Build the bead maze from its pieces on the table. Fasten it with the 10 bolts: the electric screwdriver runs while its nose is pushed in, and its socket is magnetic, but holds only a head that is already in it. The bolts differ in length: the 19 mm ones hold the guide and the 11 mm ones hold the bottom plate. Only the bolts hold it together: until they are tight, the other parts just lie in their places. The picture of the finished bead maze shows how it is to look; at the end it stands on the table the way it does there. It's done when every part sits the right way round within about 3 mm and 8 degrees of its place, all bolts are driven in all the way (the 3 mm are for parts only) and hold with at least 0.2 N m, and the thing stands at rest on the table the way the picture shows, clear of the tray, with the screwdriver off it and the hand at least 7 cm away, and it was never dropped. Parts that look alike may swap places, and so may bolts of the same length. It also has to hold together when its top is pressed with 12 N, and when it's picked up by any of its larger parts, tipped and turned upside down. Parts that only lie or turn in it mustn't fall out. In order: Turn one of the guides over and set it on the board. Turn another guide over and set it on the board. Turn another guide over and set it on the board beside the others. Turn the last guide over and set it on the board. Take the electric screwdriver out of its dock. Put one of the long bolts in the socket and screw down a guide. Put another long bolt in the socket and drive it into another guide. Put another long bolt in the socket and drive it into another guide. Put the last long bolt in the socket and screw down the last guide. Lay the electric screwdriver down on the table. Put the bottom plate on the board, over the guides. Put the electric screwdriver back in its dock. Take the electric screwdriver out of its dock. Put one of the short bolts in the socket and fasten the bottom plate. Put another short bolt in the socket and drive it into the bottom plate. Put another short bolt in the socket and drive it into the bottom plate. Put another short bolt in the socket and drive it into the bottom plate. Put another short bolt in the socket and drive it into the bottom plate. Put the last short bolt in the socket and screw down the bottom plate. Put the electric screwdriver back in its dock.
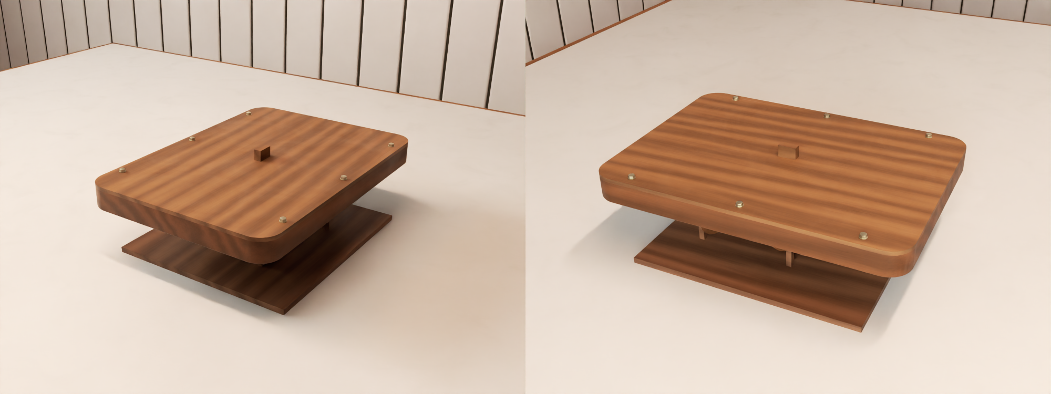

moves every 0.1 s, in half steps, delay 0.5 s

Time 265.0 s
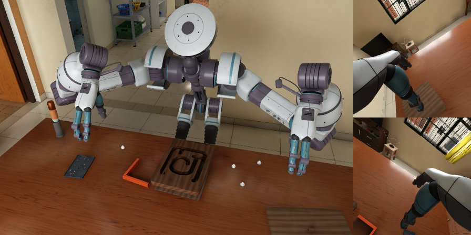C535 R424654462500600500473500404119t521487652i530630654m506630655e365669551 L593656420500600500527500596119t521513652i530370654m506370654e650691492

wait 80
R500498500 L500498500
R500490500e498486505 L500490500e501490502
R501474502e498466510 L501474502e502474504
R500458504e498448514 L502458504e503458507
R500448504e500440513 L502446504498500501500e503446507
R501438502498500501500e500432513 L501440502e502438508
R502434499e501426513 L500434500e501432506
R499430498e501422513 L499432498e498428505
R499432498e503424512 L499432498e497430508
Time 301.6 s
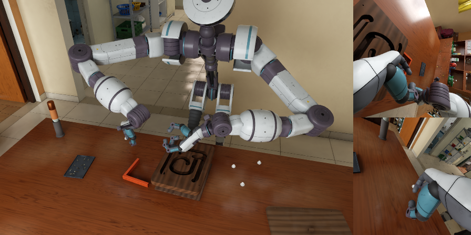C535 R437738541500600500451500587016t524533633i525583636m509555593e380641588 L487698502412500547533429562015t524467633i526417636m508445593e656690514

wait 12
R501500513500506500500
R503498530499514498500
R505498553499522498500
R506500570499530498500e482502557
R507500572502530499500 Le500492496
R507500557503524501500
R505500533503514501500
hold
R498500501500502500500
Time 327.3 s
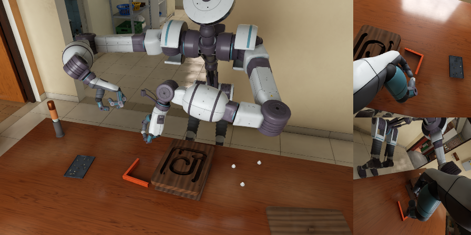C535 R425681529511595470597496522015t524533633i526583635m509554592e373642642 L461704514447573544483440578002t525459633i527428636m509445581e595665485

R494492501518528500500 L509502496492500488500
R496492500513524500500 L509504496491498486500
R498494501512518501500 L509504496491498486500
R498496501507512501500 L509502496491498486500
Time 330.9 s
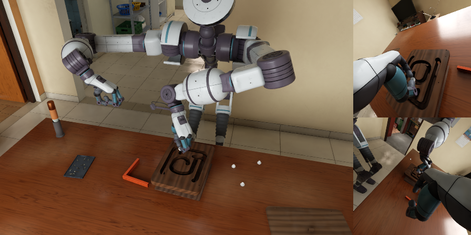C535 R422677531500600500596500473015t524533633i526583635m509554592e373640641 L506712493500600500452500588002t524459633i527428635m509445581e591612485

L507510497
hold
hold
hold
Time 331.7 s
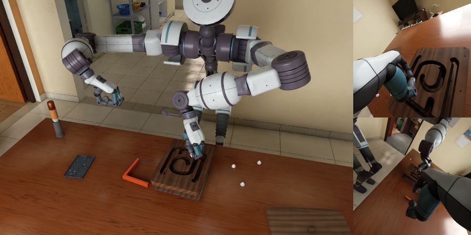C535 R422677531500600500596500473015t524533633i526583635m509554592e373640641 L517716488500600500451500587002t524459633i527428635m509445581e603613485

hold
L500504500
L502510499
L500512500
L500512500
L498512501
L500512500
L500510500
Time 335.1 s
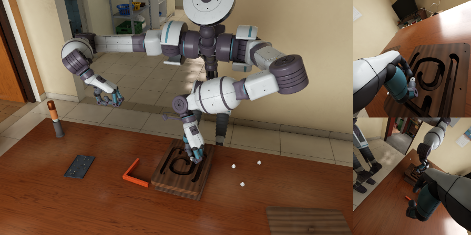C535 R422677531500600500596500473015t524533633i526583635m509554592e373640641 L517721488500600500451500587010t525464633i526422636m509445586e602617484

hold
hold
hold
hold
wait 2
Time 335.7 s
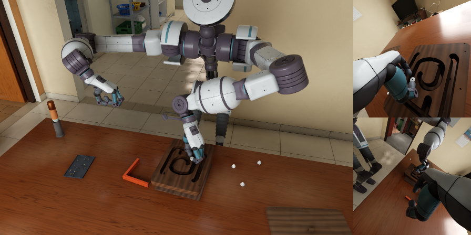C535 R422677531500600500596500473015t524533633i526583635m509554592e373640641 L517721488500600500451500587010t524464633i526420635m509446593e602617484

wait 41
R505502496496496502500 L500496500
R513504490489488505500 L500492500
R530506479478476510500 L500480500
R544510471468464513500 L502466499t500501500i500499500
R556514465461454516500 L509450500501494502500t500504500i500496500
R561514460456448519500 L521440501504486503500
R566514456452444520500 L546444505505472506500
R566516458452444520500 L571456506507458510500e577486515
R571518458452444520500 L593474510510444511500
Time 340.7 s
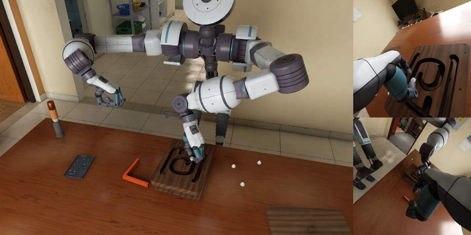C535 R424678528497600492598501481015t524533633i526583635m509554592e372641639 L517719488500600500451500587010t524464633i526420635m509446593e602616484

R572518460452444520500 L603488513509436509500
R572520460452444520500 L610502519510434507500e597518523
R568520462452444520500 L610502523508434503500
R569520463453446522500 L611502530507436501500
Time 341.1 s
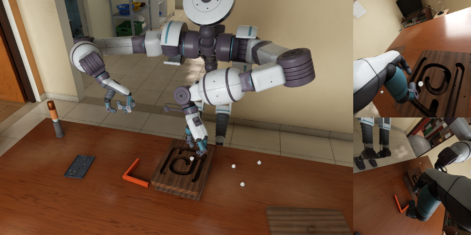C535 R436681519493592461598513514015t524533633i526583635m509554592e372644633 L521708489498600502443497582016t524467633i526416635m509446593e609611486

R570520465453446522500 L609502535507438497500e589514535
R572520466452446520500e505524464 L606502539506440495500
R574520465452446520500 L603502540505440491500
R574516465450446521500 L599504542504442489500
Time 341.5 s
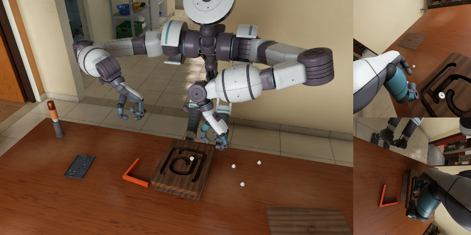C535 R451684509503573432583537543015t524533633i526583635m509554592e373647625 L541705492488599504415488551016t524467633i526416635m509446593e629612490

R578522468450446521500 L595514546505446487500
R576520469448448522500 L585530544505452487500e557524533
R575520472448450522500 L571552539503458488500
R577520475448450520500 L555574532502468490500
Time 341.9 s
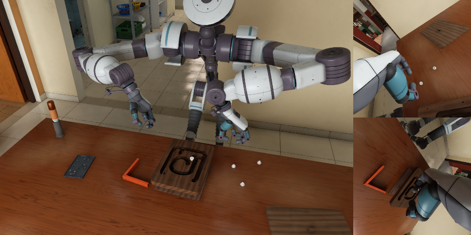C535 R466687501524549416556564553015t524533633i526583635m509554592e374654617 L563705498487599502401486510016t524467633i526416635m509446593e648615497

R579526476448450520500 L542592529502476490500e513548505
R579518476446452521500 L529588520501482493500
R580518478446452521500 L520580515500488496500
R582518482445454519500e521538450 L511566508501494497500e494530492
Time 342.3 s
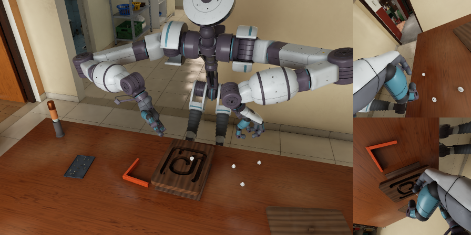C535 R483690494551525417525588541015t524533633i526583635m509554592e376660609 L582707507493600500404493472016t524467633i526416635m509446593e663619506

R580516482443456520500 L504554505
R580516487442456518500 L500538500500498500500
R580512487440458519500 L499522498
R577514490444462517500e528522452 L500514500
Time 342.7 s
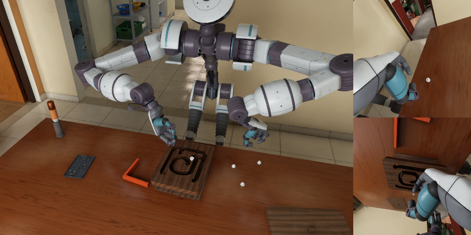C535 R501693489576506435501599510015t524533633i526583635m509554592e380668601 L592724513499600500411499454016t524467633i526416635m509446593e667628507

R573512495448464516500
R556508496457472511500
R537508498470482507500
R516504497484492503500
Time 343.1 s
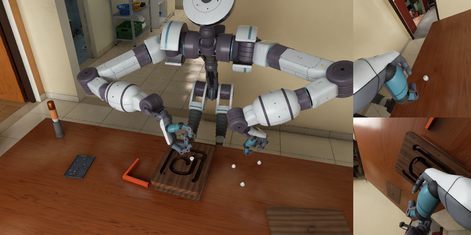C535 R519695487593497463490594469015t524533633i526583635m509554592e385675590 L593736514501600501412501452016t524467633i526416635m509446593e665634506

hold
R500500500
hold
hold
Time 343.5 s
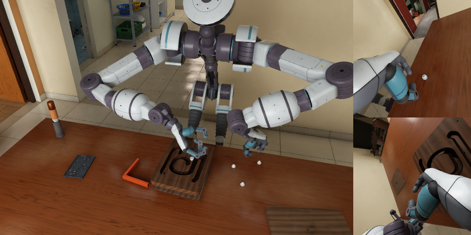C535 R534698487599499489493575434015t524533633i526583635m509554592e391679581 L593738514500600500413501451016t524467633i526416635m509446593e665635505

hold
hold
hold
hold
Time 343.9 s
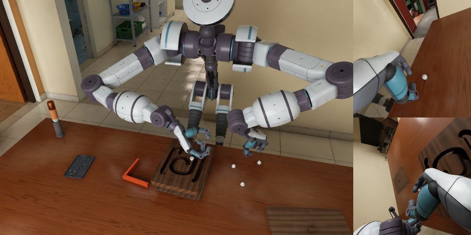C535 R536698487600500493495570429015t524533633i526583635m509554592e392680579 L593737514500600500413500451016t524467633i526416635m509446593e665635505

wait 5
L503502496
L507504490
L513508481
L518512472
L520516471
L518518476
L513520485e503500501
L507520492
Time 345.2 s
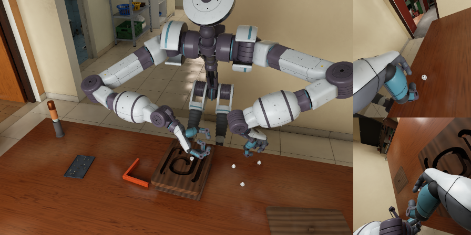C535 R536698487600500493495570429015t524533633i526583635m509554592e392680579 L594738513500600500413500451016t524467633i526416635m509446593e666635506

L502518495
L498514496
L500512500
L501508502
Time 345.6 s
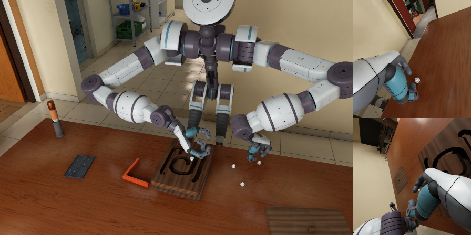C535 R536698487600500493495570429015t524533633i526583635m509554592e392680579 L597741508500600501413501451016t524467633i526416635m509446593e668636507

hold
hold
hold
hold
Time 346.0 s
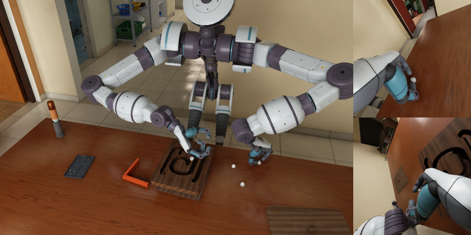C535 R536698487600500493495570429015t524533633i526583635m509554592e392680579 L598745506500600501413501451016t524467633i526416635m509446593e667636507

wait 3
L500502500
hold
hold
L500502500
Li499500500
hold
Lt500497500i500503500
Lt500495500i501504500
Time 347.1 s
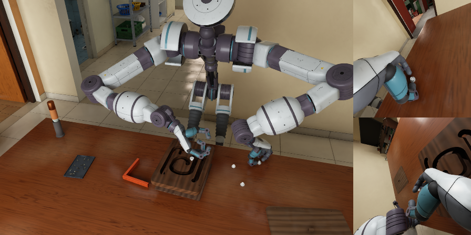C535 R536698487600500493495570429015t524533633i526583635m509554592e392680579 L598746507500600500413501451016t524467633i526416635m509446593e667637506

Li501504500
Li500504501
hold
Lt500499500
Lt500501500i500501500m500500499
L499502498t500499499i501503499m500500496
Li501504499
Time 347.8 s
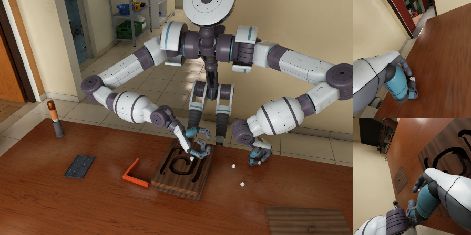C535 R536698487600500493495570429015t524533633i526583635m509554592e392680579 L598746507500600500413501451009t524463633i526421635m509446593e667637506

Lt500498499m500500496
Lt500498499i500503499m500500496
Lt500497500m500500496
Li500502500m500500496
Lt500498500m500500496
Lt500498500i500502500m500500496
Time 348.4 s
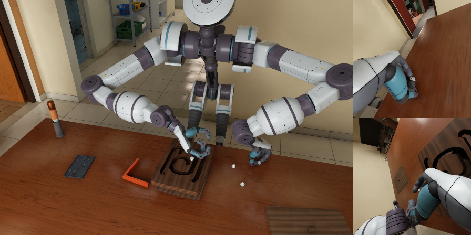C535 R536698487600500493495570429015t524533633i526583635m509554592e392680579 L598746507500600500413501451006t524462632i527425635m509446590e667637506

Lt500497499m500499497
L500502500i500503499
hold
hold
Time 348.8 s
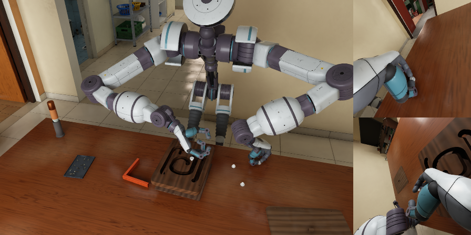C535 R536698487600500493495570429015t524533633i526583635m509554592e392680579 L598746507500600500413500451002t524459632i527427634m509445585e667637506

hold
hold
hold
hold
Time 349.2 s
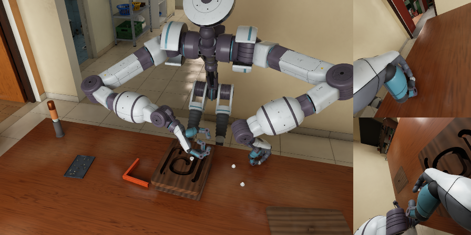C535 R536698487600500493495570429015t524533633i526583635m509554592e392680579 L598746507500600500413500451002t524459633i527427635m509445581e667637506

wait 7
L500500500
L500496500
L500488500
L500478500
R500500500 L500470500501500502500
L501464497504500503500
L500460496506500504500
L498460492508498507500
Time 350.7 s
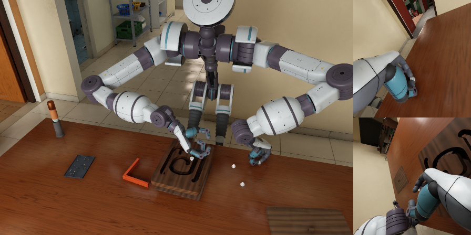C535 R536698487600500493495570429015t524533633i526583635m509554592e392680579 L598745507500600500413500451002t524459633i527428635m509444581e667637506

L498464490509498509500
L499468489511498510500e519484517
L498474490512498512500
L496478486513496514500
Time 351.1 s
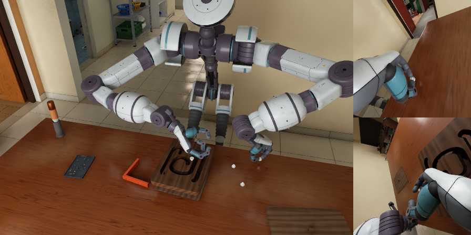C535 R536698487600500493495570429015t524533633i526583635m509554592e392680579 L598739506499600502413500451002t524459633i527428635m509444581e669635508

L496482486515496513500
L497480484514496516500
L498484486514496516500
L499486487512496516500
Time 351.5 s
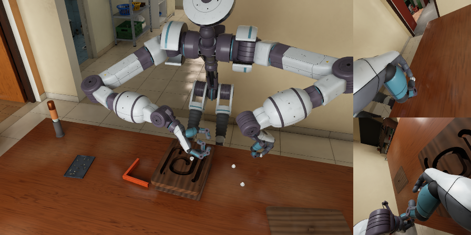C535 R536698487600500493495570429015t524533633i526583635m509554592e392680579 L598731505492599508413497450002t524459633i527428635m509444581e673632512

L497484488512498516500
L497484488512498516500
L495486489512496516500
L496486486510496517500
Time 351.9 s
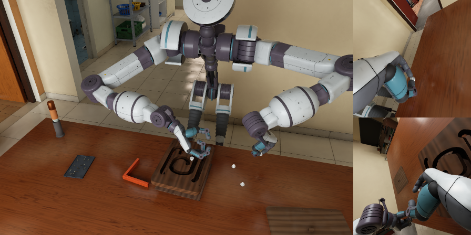C535 R536698487600500493495570429015t524533633i526583635m509554592e392680579 L596727502482597518415494447002t524459633i527428635m509444581e676631515

L497486488509496515500
L497486488509496515500
L495488489508496518500
L494486487508496518500
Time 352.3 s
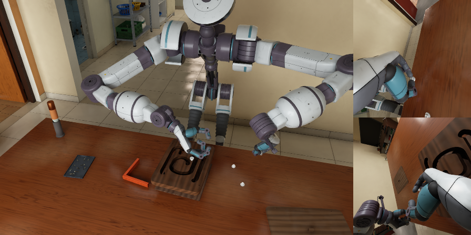C535 R536698487600500493495570429015t524533633i526583635m509554592e392680579 L595724500471592526417489445002t524459633i527428635m509444581e680632518

L497486488508496516500
L497486488508496516500
L497488488507496519500
L495488489507496519500
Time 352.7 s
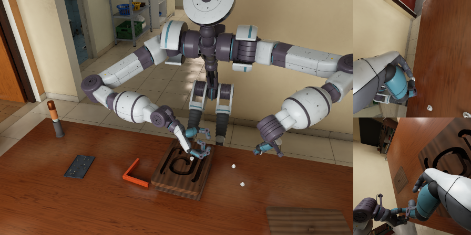C535 R536698487600500493495570429015t524533633i526583635m509554592e392680579 L594721498460586531421484441002t524459633i527428635m509444581e682632520

L496488491506494517500
L496486491506494517500e510498511
L496486491504496518500
L497486488504496518500
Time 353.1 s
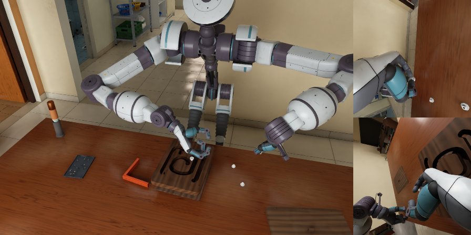C535 R536698487600500493495570429015t524533633i526583635m509554592e392680579 L592718496449579534425478438002t524459633i527428635m509444581e684633523

L495486489504494518500
L496488491504494518500
L496488491504494518500
L498486490502494519500t501497500i501504499
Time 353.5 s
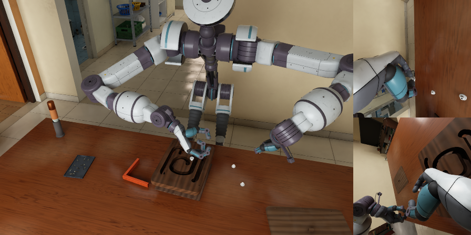C535 R536698487600500493495570429015t524533633i526583635m509554592e392680579 L591715494438570535430471435002t524459633i527428635m509444581e686634525

L496488491502494519500
L497488493501494517500
L497488493501494517500t500496498
L498488490500494518500
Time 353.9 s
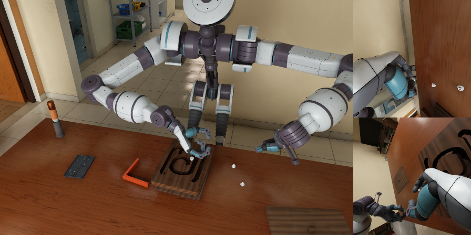C535 R536698487600500493495570429015t524533633i526583635m509554592e392680579 L589712492429561535436465431002t524459633i527428635m509444581e688635528

L498488490500494518500
L498488492500494518500
L497488493500494518500
L498488492498494519500
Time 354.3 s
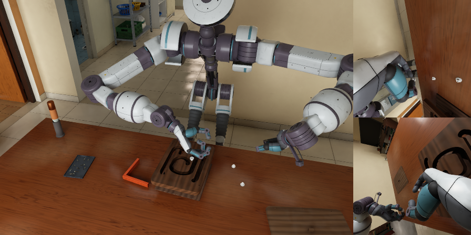C535 R536698487600500493495570429015t524533633i526583635m509554592e392680579 L588709490420551532444458428002t525459634i527428635m509444581e690636530

L498486492498492519500
L499486494498492519500
L497488495497492517500
L499488494495492518500
